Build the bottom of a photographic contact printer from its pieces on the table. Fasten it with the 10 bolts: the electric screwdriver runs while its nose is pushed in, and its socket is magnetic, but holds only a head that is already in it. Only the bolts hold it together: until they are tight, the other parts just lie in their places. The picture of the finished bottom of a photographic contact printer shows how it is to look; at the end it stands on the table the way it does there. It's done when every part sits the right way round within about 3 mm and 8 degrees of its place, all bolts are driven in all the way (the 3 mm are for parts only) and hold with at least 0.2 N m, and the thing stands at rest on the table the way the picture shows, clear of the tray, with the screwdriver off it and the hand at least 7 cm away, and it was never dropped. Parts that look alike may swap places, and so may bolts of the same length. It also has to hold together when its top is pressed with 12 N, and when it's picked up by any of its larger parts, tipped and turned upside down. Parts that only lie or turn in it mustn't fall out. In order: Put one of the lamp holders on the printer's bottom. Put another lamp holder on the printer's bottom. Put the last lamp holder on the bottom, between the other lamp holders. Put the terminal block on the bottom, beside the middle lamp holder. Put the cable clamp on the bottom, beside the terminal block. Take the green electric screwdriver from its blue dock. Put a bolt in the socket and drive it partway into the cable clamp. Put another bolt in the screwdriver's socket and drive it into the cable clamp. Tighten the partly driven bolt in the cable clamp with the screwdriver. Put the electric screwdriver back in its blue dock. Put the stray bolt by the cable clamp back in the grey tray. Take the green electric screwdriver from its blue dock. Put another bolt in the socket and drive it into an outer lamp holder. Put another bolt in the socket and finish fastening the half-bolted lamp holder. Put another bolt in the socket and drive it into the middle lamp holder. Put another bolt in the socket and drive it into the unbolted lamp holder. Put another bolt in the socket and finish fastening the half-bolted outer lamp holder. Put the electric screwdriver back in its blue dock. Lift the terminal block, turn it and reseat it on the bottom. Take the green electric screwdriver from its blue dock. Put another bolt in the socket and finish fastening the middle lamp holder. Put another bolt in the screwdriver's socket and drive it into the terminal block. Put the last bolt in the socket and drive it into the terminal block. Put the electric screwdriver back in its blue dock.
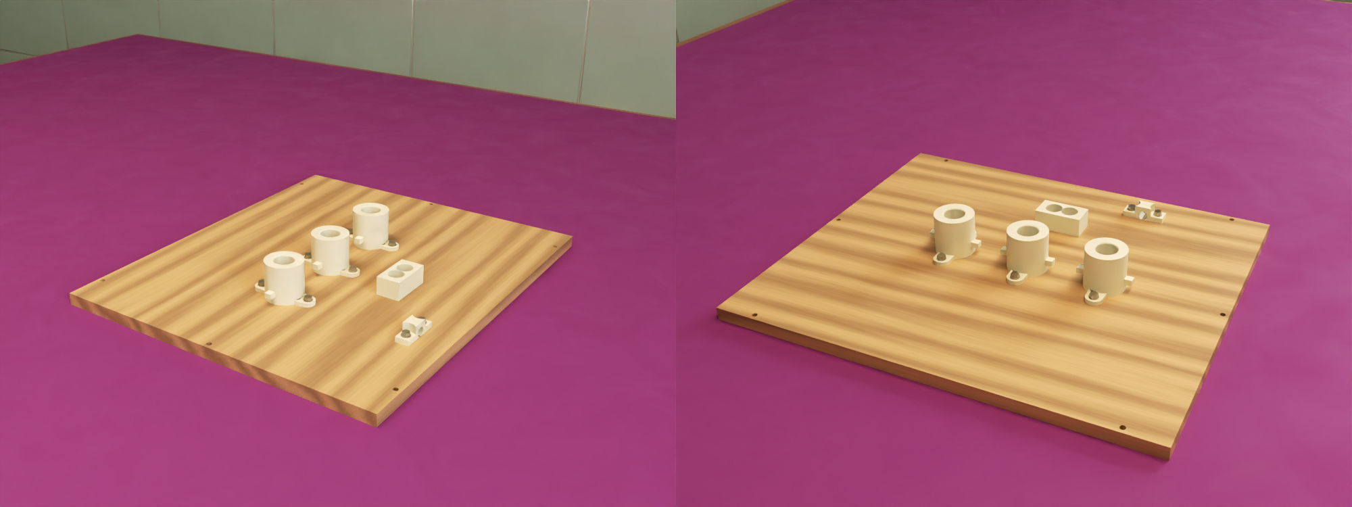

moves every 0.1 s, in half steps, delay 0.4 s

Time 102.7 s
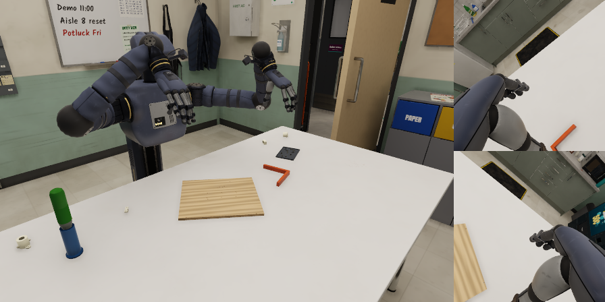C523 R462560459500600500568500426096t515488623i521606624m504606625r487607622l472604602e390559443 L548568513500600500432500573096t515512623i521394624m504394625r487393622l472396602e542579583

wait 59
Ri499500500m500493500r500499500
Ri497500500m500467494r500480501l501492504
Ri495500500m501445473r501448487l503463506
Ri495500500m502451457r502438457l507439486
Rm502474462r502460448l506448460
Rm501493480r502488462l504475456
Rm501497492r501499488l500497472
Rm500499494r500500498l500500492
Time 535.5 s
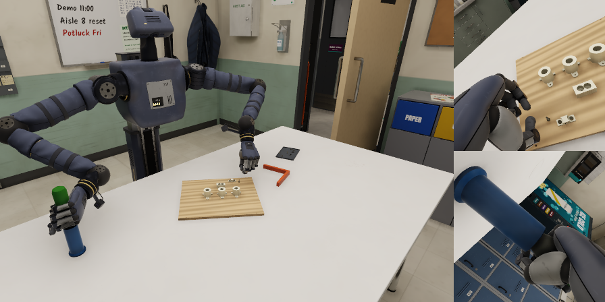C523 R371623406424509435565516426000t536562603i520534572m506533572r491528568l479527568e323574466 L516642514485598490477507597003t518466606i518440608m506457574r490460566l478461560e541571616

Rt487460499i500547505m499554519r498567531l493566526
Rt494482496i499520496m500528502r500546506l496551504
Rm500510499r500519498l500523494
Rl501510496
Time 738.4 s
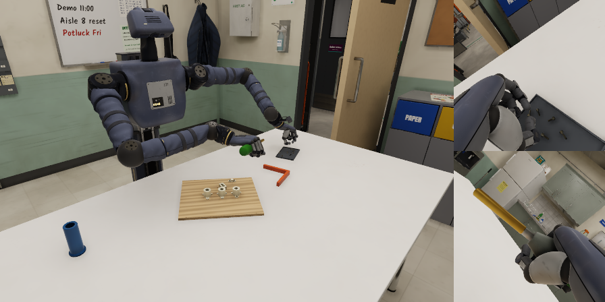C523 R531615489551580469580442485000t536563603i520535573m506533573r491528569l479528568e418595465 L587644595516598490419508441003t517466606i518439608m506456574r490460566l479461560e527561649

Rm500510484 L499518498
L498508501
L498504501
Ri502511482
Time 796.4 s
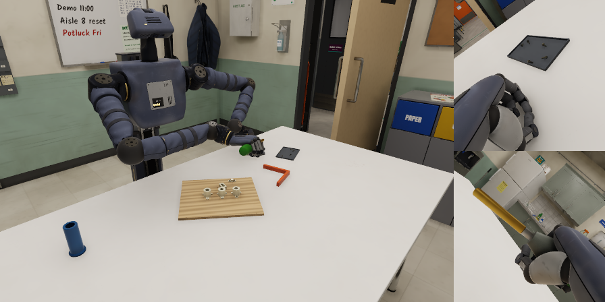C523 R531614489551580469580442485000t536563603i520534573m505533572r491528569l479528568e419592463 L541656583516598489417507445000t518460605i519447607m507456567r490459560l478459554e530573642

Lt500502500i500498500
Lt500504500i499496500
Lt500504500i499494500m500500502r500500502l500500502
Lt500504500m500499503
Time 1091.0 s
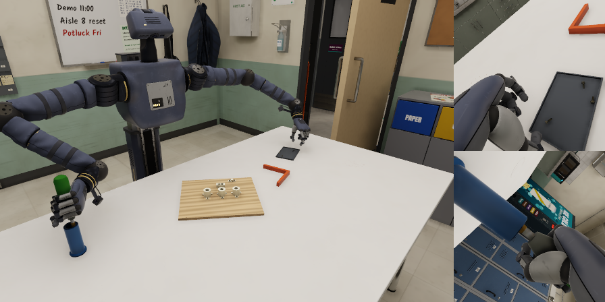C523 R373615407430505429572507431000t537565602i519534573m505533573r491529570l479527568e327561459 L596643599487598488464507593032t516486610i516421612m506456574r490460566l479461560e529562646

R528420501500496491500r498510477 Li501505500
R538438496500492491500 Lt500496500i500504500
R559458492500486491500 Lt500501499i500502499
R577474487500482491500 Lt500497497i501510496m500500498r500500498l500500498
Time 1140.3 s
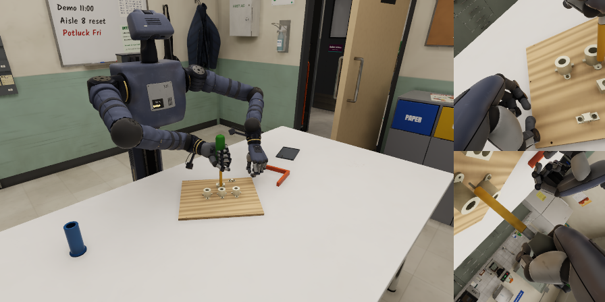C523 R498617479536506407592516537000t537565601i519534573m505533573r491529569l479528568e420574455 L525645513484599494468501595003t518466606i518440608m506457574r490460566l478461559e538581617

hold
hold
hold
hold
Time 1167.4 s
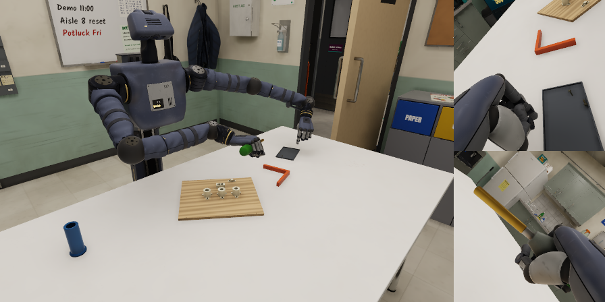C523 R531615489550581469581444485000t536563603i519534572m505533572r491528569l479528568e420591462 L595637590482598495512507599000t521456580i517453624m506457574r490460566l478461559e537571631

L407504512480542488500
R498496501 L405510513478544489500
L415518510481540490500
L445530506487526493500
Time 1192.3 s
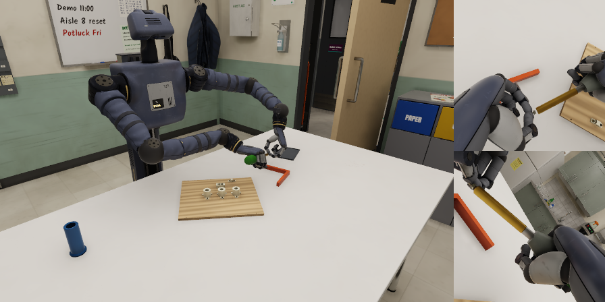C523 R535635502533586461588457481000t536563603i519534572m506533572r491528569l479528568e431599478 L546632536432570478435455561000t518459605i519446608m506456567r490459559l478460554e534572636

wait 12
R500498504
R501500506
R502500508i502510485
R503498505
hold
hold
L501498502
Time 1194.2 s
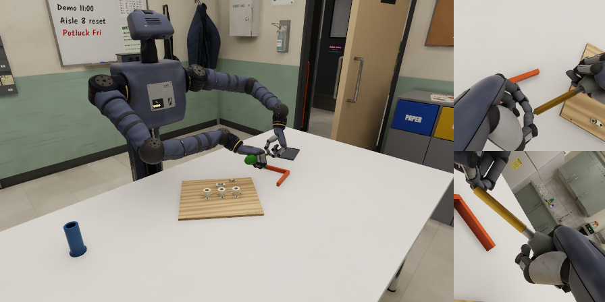C523 R536635503533586461588457481000t536563603i519534572m506533572r491528569l479528568e432599479 L546632536432570478435455561000t518459605i519446608m506456567r490459559l478460554e534572636

L503500505t500498499
L505502509
R498498501m499509483 L507504514
L508504516
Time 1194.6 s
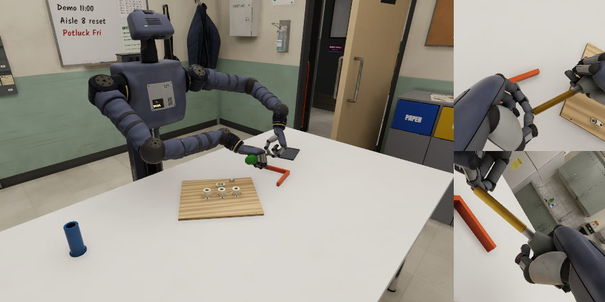C523 R536635503533586461588457480000t536563603i520534572m506533572r491528569l479528568e432599479 L546632536432570478435455561000t518460605i519446607m506456567r490459559l478460554e534572636

Ri501510485 L508502516
L506502512
R500500500 L496500497
L494498492
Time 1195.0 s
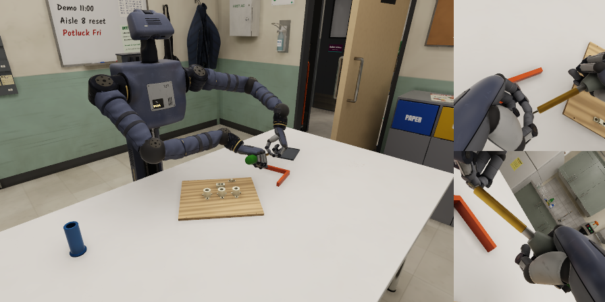C523 R536635504533586461588457480000t536563603i520534572m505533572r491528569l479528568e432599479 L547632539432570478435455561000t517459605i519447607m506456567r490459559l478460554e533572637

R498498501m500509483
hold
hold
hold
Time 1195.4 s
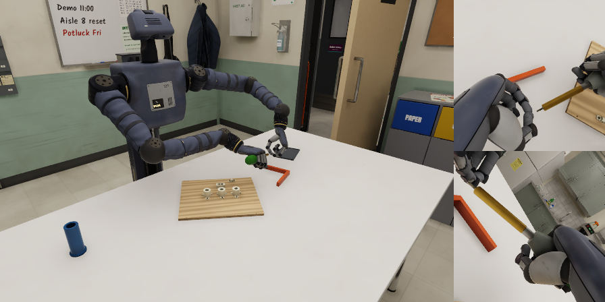C523 R536636504533586461588457481000t536563603i519534572m505533572r491528569l479528568e432599479 L548633540432570478435455561000t517459605i519447607m506456567r490459559l478460554e533571638

hold
hold
hold
hold
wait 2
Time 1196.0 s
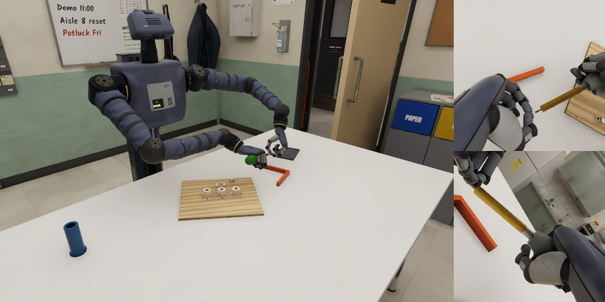C523 R536635504533586461588457481000t536563603i519534572m505533572r491528569l479527568e432600479 L548632539432570478435455561000t517459605i519447607m506456567r490459559l478460554e533571638

Ri502510485
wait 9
Ri501510485
hold
hold
hold
hold
hold
hold
Rl499511479
hold
hold
hold
hold
hold
Rl500512480
Ri502510485
hold
Rl499511479
hold
hold
hold
hold
Rl499511480
hold
hold
Ri501510485
hold
hold
hold
hold
hold
hold
hold
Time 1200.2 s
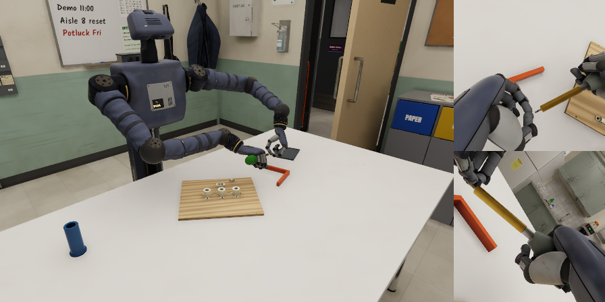C523 R536635504533586461588457481000t536563603i519534572m505533572r491528569l479528568e432600479 L548632539432570478435455561000t517459605i519447607m506456567r490459559l478460554e533571638

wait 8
Ri502510485
hold
hold
hold
hold
hold
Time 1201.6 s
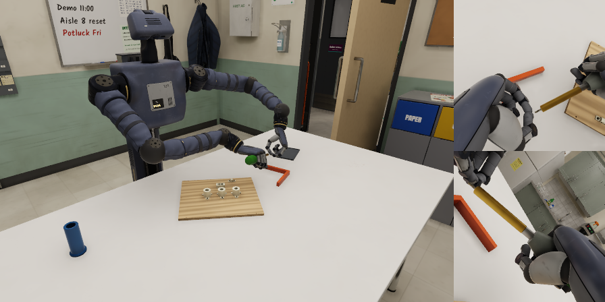C523 R536635504533586461588457481000t536563603i519534572m505533572r491528569l479528568e432600479 L548632539432570478435455561000t517459605i519447607m506456567r490459559l478460554e533571638

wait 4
Ri501510485
hold
hold
hold
R496496497 L501500502
R492492493498500501500 L501502506t500501501i500500499m500500502r500500502l500500502
R485486483492498502500 L499504507499502498500t500504501i499496500m500501504r500500504l501501504
R473480474482494505500 L493506504498506492500t500506501i499495501m500500503r500501503l500500503
R463472467471490508500l500512480 L483510498498514483500t500506501i499494501m500500502r500500502l500500502
R452462460461486511500e480460448 L468516485496522475500m500500502r500500502l500500502
R446454461453482513500 L454520472495528469500m500500502
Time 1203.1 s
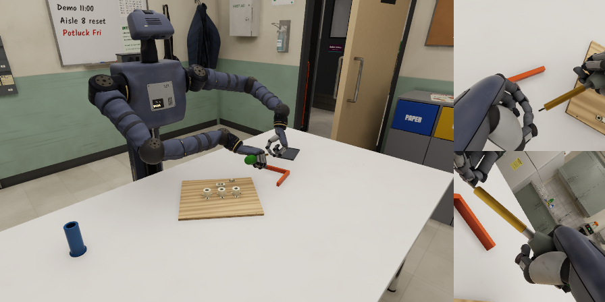C523 R535635502533586460588457481000t536563603i519534572m505533572r491528569l479528568e432599479 L548633540432570478435455561000t517459605i519446607m506456568r490459560l478460555e533571638

R441452465447482516500t498503499 L441522461493534461500m500500502r500500502
R439452473444482518500 L432522456493538456500m500500502
R440456479441482517500t497504498e484444461 L429522454492540454500l501501501
R442462487441480517500l499511480 L432520456491538457500m500500502r500501501
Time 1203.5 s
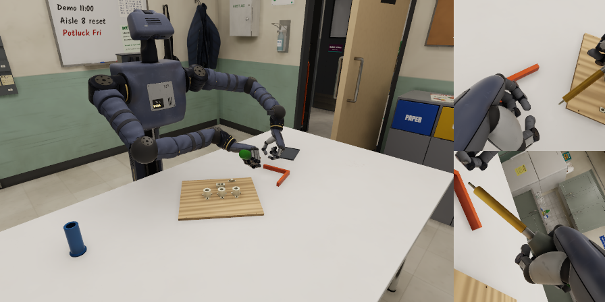C523 R527628494533576444592460499000t536563603i519534572m505533572r491528569l479528568e428595470 L544636539440578484437466570002t517465607i518440608m507456571r490459564l478460558e533571638

R443468494444480518500t497505498i502510485 L442518462491534462500
R443476498444482518500t496505498e492454477 L456514471495526469500
R445482504445482515500t498503499 L469512480495518478500
R450488508451484514500t498502499 L480508488497512486500
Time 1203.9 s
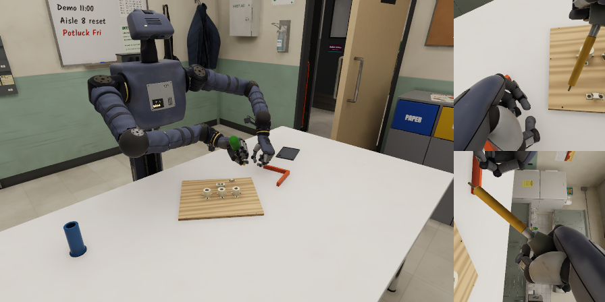C523 R514618488535551421593476526000t536563603i519534572m505533572r491528569l480528568e423584460 L531642530464593494452488587003t517466607i518439608m507456573r490459565l479461560e534576634

R459498508461488511500t499502499m499509484 L491504496
R470510507473492509500l499511480
R482520505483496507500e506498503
R493524504493498504500
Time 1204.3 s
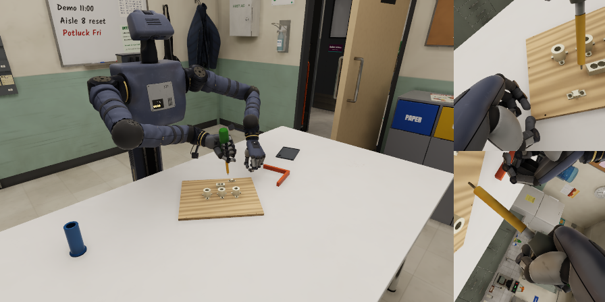C523 R503612488543520412589501545000t536563603i520534572m505533572r491528569l479528568e421575455 L523645524483598494467500594003t517466607i518439608m507456574r490460566l479461560e534582629

R499522503
R501518502501500502500
R500512500
R500506500
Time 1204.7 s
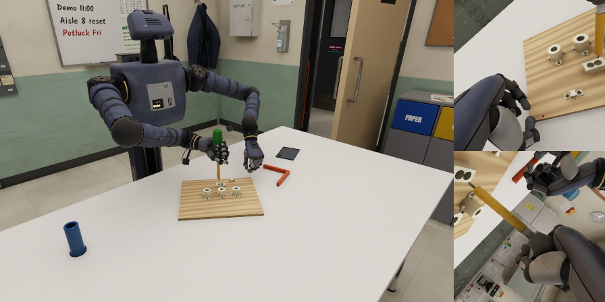C523 R497614489548506412586515548000t537563603i520534572m505533572r491528569l479528568e421573455 L522645524484599494468500595003t517466607i518439608m507456574r490460566l479461560e534583628

Rm500509484
hold
hold
hold
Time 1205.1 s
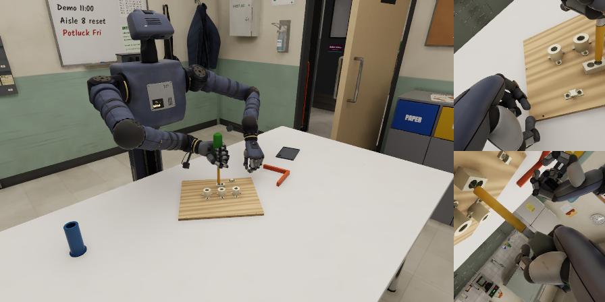C523 R497618489548506412586516548000t537563603i520534572m505533572r491528569l479528568e422575456 L522645524484599494468500595003t517466607i518439608m507456574r490460566l479461560e534583628

Rr498511481
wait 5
Ri501510484
hold
hold
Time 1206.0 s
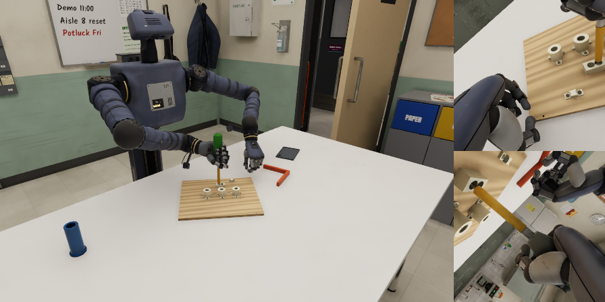C523 R498618489548506412586516548000t537563603i520534572m506533572r491528569l479528568e421575456 L522645524484599494468500595003t517466607i518439608m507456574r490460566l479461560e534583628

hold
hold
Rt498503498r499511481
Rt497504498
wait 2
Rt498503499
Rt498502499
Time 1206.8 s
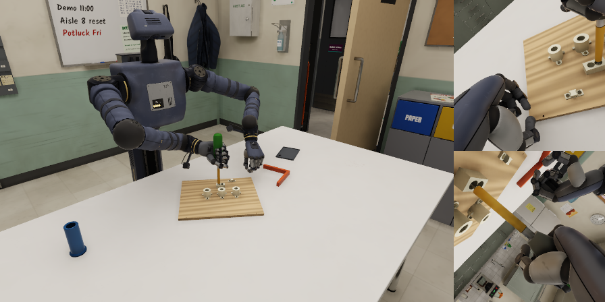C523 R498618489548506412586516548000t536563603i519534572m506533572r491528569l479528568e421575456 L522645524484599494468500595003t517466607i518439608m507456574r490460566l479461560e534583628

R499500503
R501502502
R500502500503500501500
R500502500t498503498
Rt498504498
Rt497504498
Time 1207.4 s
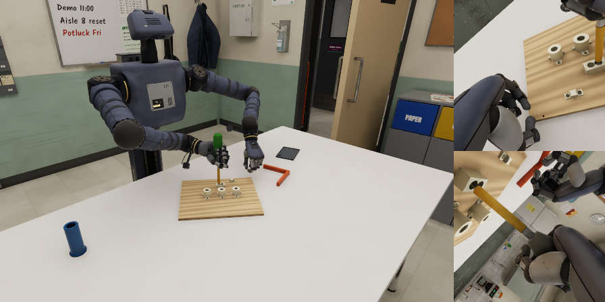C523 R498618489548506412586516548000t536563603i519534572m506533572r491528569l479528568e422575456 L522645524484599494468500595003t517466607i518439608m507456574r490460566l479461560e534583628

hold
R498500501t498503499
R498502501t499502499
hold
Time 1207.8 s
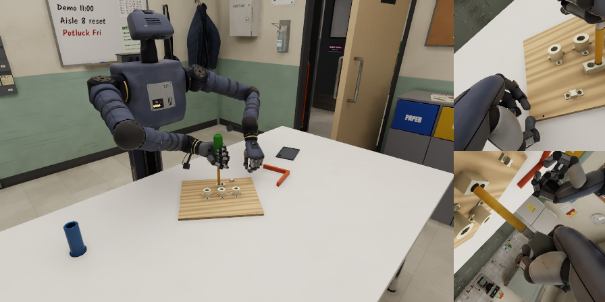C523 R498619489548506412586515548000t536563603i519534572m506533572r491528569l479528568e422576456 L522645524484599494468500595003t517466607i518439608m507456574r490460566l479461560e534583628

R500500500i502510485
R500500500t498503499m499509483
R500502500
hold
hold
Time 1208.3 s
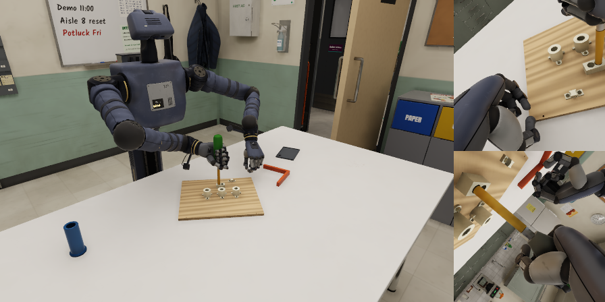C523 R498619489548506412586515548000t536563603i519534572m506533572r491528569l479528568e421576456 L522645524484599494468500595003t517466607i518439608m507456574r490460566l479461560e534583628

Rr499511480
Rm500509483
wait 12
Rr498511481
hold
hold
hold
hold
hold
hold
hold
hold
hold
hold
hold
Ri501510484
hold
Rm499509484
Rr499511481
hold
hold
hold
R500500500
hold
R497502499m500509484
hold
R498502501
hold
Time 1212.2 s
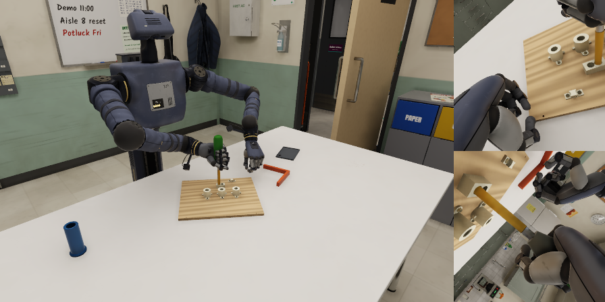C523 R498620489548506412586515548000t536563603i519534572m505533572r491528569l479528568e421576456 L522645524484599494468500595003t517466607i518439608m507456574r490460566l479461560e534583628

R500500500
R500500500
R500500500i502510485
hold
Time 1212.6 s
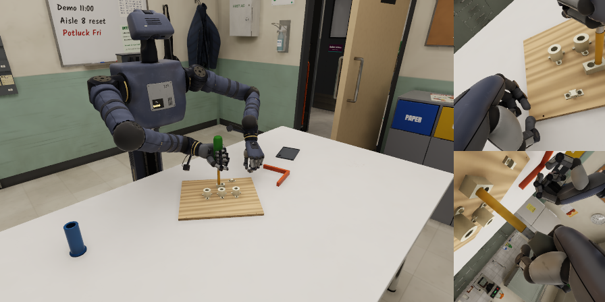C523 R498621489548506412586515548000t536563603i519534572m505533572r491528569l479528568e421577456 L522645524484599494468500595003t517466607i518439608m507456574r490460566l479461560e534583628

hold
hold
hold
hold
hold
hold
Rr499511480
hold
Rl500512480
hold
hold
hold
Rl499511480
hold
hold
hold
hold
Rr498511481l499511480
hold
hold
hold
hold
Ri501510485
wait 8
Rr499511480
hold
hold
hold
hold
hold
hold
hold
Ri502510485m499509483
hold
hold
hold
R500500500
R500502500
R500506500
R500508500
hold
R497506499m500509484
Rr499511481
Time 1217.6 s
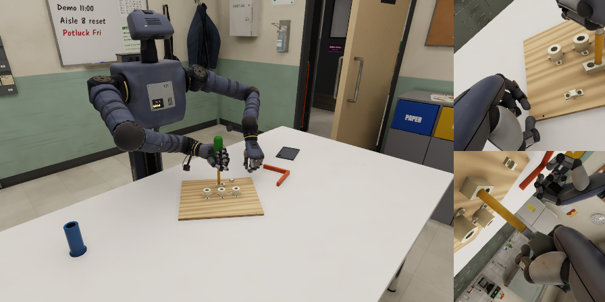C523 R498621489548507412586515548000t536563603i520534572m505533572r491528569l479528568e421577456 L522645524484599494468500595003t517466607i518439608m507456574r490460566l479461560e534583628

hold
hold
R500504500
hold
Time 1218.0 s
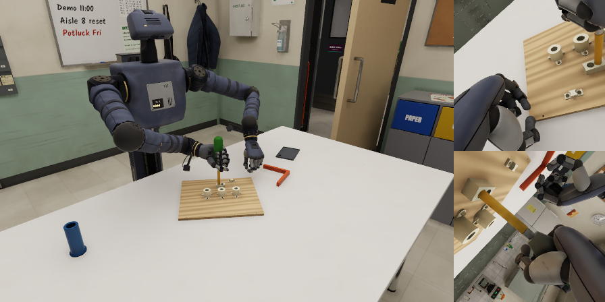C523 R498621489548507413586515548000t536563603i520534572m505533572r491528569l479528568e421577456 L522645524484599494468500595003t517466607i518439608m507456574r490460566l479461560e534583628

hold
hold
hold
hold
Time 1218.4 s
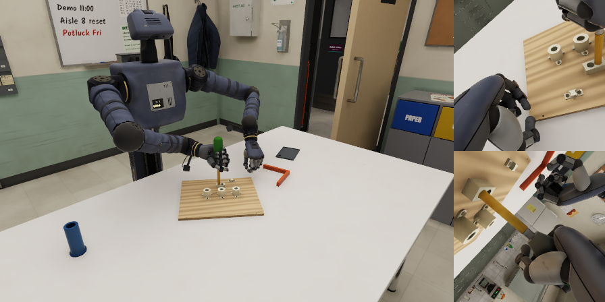C523 R498622489548507412586515548000t536563603i520534572m505533572r491528569l479528568e421577456 L522645524484599494468500595003t517466607i518439608m507456574r490460566l479461560e534583628

hold
R498500501
R498498501e504494500
hold
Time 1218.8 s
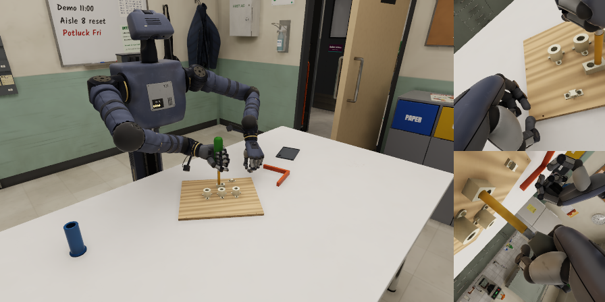C523 R498622489548507413586515548000t536563603i520534572m505533572r491528569l479528568e421577456 L522645524484599494468500595003t517466607i518439608m507456574r490460566l479461560e534583628

hold
hold
hold
hold
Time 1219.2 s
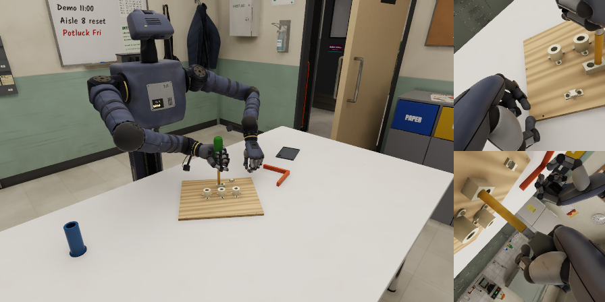C523 R498621489548507413586515548000t536563603i520534572m505533572r491528569l479528568e421577456 L522645524484599494468500595003t517466607i518439608m507456574r490460566l479461560e534583628

hold
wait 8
Rm500509483r498511481
hold
hold
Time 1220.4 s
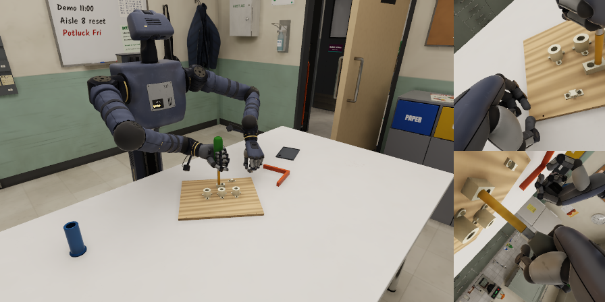C523 R498621489548507412586515548000t536563603i520534572m506533572r491528569l479528568e422577456 L522645524484599494468500595003t517466607i518439608m507456574r490460566l479461560e534583628

hold
hold
hold
hold
hold
Rr499511481
Ri501510484
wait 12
Ri502510485
hold
hold
hold
hold
hold
hold
hold
hold
hold
R500504500m499510484
R502508499
hold
R500506500
R500504500500500500500
R500506500
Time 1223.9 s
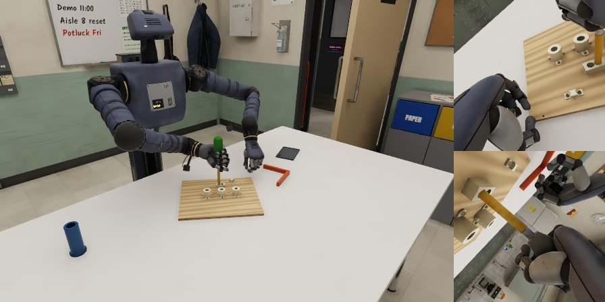C523 R498622489548507412586515548000t536563603i520534572m505533572r491528569l479528568e422577456 L522645524484599494468500595003t517466607i518439608m507456574r490460566l479461560e534583628

hold
R498506501
Rm500509484
hold
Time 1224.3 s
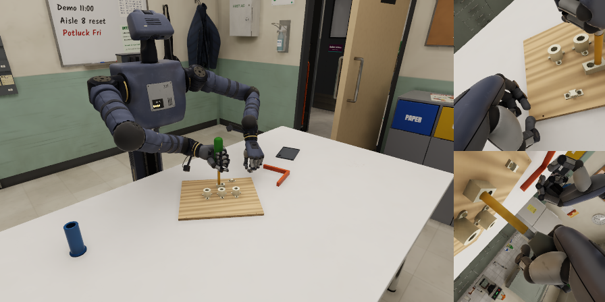C523 R498622489548508413586515549000t536563603i520534572m505533572r491528569l479528568e421577456 L522645524484599494468500595003t517466607i518439608m507456574r490460566l479461560e534583628

hold
hold
R500504500
hold
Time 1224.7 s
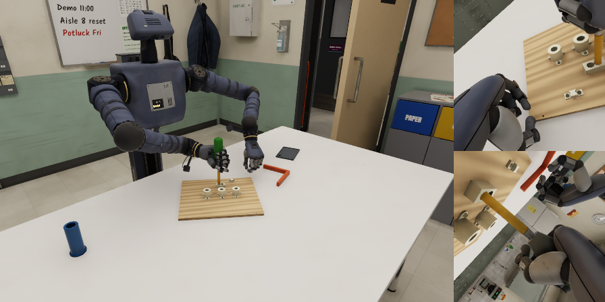C523 R498622489548508413586515549000t536563603i520534572m505533572r491528569l479528568e421577456 L522645524484599494468500595003t517466607i518439608m507456574r490460566l479461560e534583628

hold
hold
hold
R499504498
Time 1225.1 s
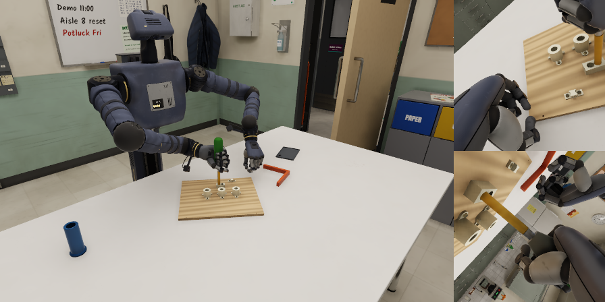C523 R498622489548508413586515549000t536563603i520534572m505533572r491528569l479528568e421577456 L522645524484599494468500595003t517466607i518439608m507456574r490460566l479461560e534583628

hold
hold
hold
R498504501
